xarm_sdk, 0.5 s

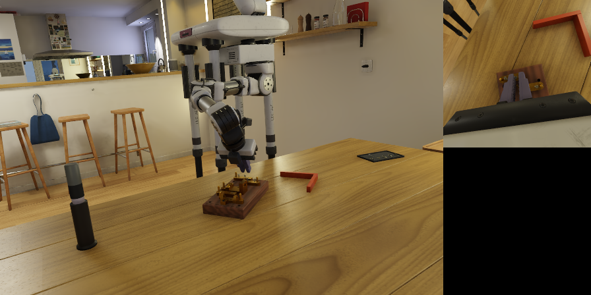R 606 -356 78, -31 48 -82, 83 56 1, 9. Base. Camera 1423 -922 399, -84 49 -24, 52 85 -7
arm.set_servo_cartesian([606.3, -356.3, 77.9, 179.2, -35.1, 124.3])
arm.set_gripper_position(70)
base.move(0.0, 0.0, 0.0)

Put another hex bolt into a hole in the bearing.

arm.set_servo_cartesian([620.6, -267.5, 108.0, 179.1, -21.9, 130.6])
arm.set_gripper_position(73)
base.move(0.0, -0.3, 0.0)
